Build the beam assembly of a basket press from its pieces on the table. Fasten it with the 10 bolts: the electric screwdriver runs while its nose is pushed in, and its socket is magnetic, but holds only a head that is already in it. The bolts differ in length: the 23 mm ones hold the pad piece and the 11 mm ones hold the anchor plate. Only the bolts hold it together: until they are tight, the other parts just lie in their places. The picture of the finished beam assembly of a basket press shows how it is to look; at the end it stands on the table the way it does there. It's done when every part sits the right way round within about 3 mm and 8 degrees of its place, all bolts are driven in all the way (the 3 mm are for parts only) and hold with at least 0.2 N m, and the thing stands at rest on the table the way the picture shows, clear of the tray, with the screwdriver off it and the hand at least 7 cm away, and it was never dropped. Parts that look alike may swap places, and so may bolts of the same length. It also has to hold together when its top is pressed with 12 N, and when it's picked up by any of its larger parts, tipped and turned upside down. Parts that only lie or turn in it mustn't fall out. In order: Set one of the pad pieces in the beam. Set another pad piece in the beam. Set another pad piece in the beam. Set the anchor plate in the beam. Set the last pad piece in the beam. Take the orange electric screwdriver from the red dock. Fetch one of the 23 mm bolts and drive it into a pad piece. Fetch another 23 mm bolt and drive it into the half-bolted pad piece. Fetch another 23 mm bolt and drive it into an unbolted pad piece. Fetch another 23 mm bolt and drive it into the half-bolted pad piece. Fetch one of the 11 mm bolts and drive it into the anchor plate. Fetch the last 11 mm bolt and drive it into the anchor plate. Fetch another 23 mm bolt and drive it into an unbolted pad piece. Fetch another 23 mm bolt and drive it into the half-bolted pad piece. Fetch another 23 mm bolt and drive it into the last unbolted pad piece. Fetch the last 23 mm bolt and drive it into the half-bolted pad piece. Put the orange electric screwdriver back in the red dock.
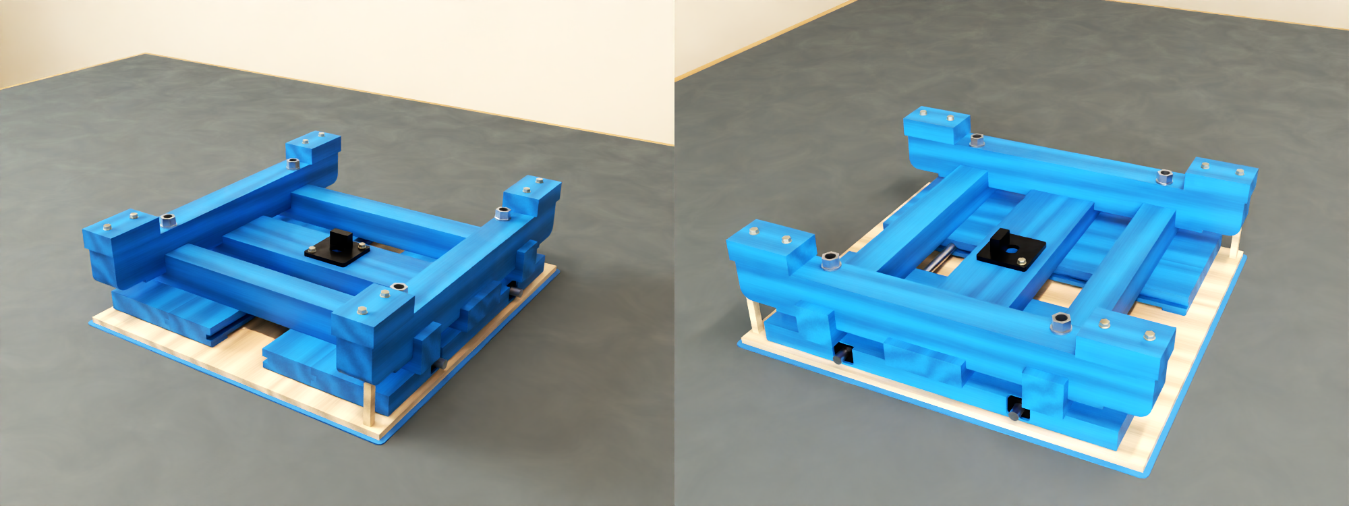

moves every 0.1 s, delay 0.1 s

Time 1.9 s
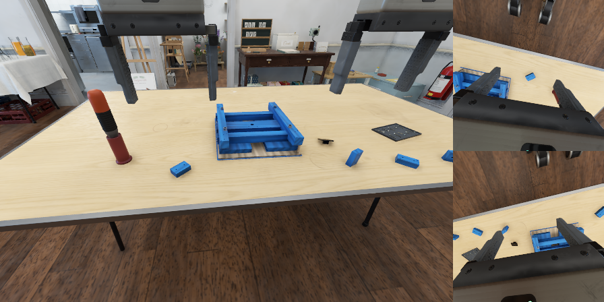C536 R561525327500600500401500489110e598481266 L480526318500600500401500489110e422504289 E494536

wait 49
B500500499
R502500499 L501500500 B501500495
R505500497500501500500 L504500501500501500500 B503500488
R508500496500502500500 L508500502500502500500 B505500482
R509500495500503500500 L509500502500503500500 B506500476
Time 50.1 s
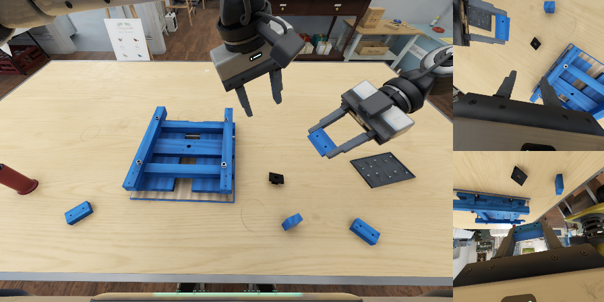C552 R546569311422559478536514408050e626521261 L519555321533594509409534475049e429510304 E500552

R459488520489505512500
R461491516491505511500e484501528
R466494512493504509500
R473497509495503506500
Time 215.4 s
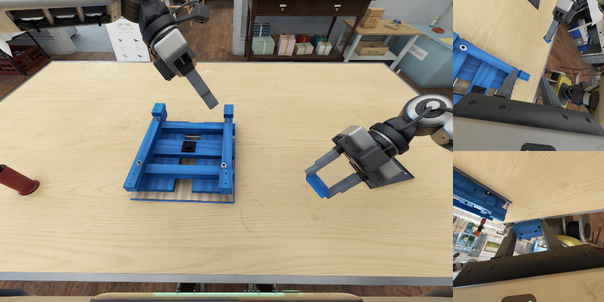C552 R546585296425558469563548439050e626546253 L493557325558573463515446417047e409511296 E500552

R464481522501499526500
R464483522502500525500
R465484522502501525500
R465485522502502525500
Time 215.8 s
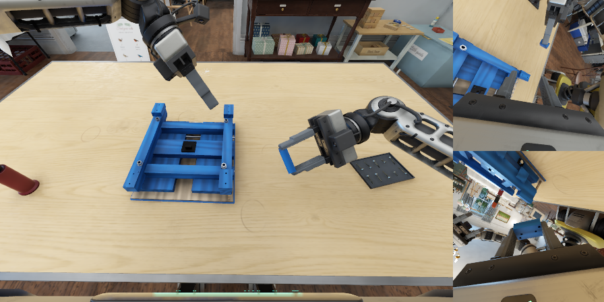C552 R530576306409525467540570441050e618560262 L493557325558573463515446417047e409511296 E500552

R465486522502503525500
R465485522502504525500
R466487520502504522500
R469489516502504518500
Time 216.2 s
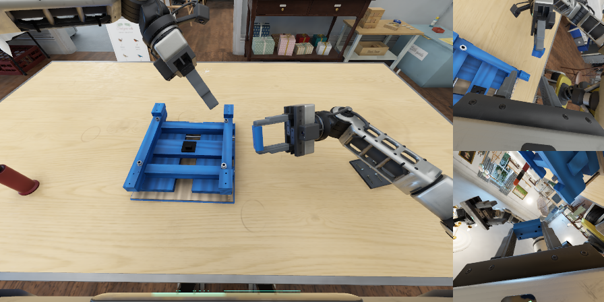C552 R514569316405489471508581442050e603575269 L493557325558573463515446417047e409511296 E500552

R474491512501503514500
R479493508501502511500
R485495504501502506500
R490497501500501502500
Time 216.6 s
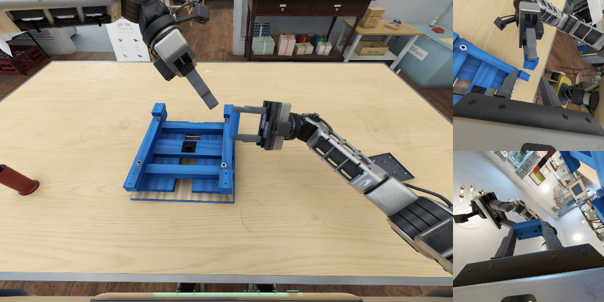C552 R502565321409468474487582444050e589583273 L493557325558573463515446417047e409511296 E500552

R495499499
hold
hold
R500500500
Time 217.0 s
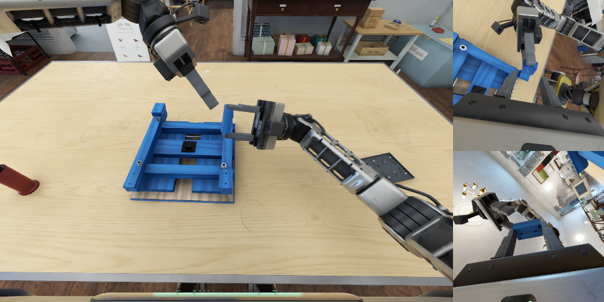C552 R499564321409466475485582444050e587583273 L493557325558573463515446417047e409511296 E500552

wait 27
L502502499
L504505497
L508510495500500499500
L511513494
L511513494
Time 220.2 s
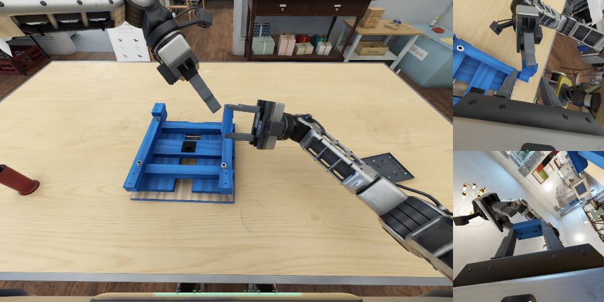C552 R499564321409466475485582444050e587583274 L495560324558572463515446417047e409513297 E500552

L509511494e505500502
L506508496
L503504498
L501502499
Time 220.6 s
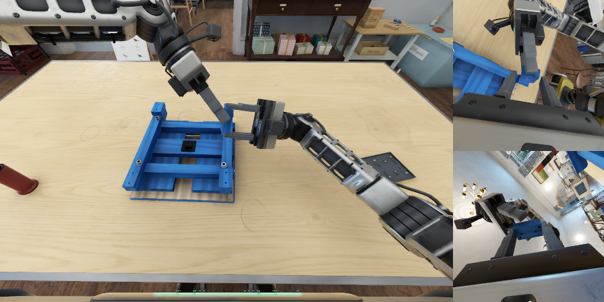C552 R499563321409466475485581444050e587583274 L499564322558572463515446417047e411513298 E500552

hold
hold
L500500500500500500460
L500500500500500500460
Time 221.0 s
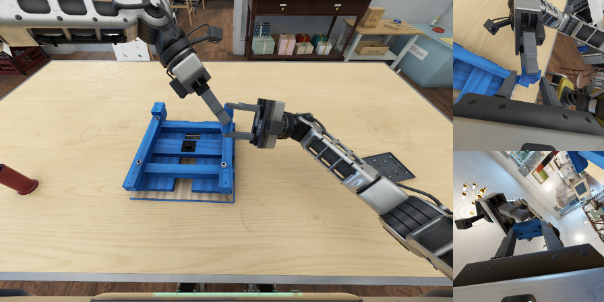C552 R499563321409466475485582444050e587583274 L500564322559572463515446417047e411513298 E500552

L500500500500500500467
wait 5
R500500500500500501500
hold
hold
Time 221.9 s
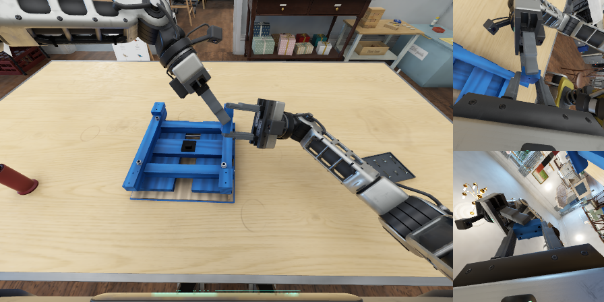C552 R499563321409466475485581444050e587583274 L500564321558572463515446417031e411513298 E500552

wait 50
R500500500500500500517
hold
hold
hold
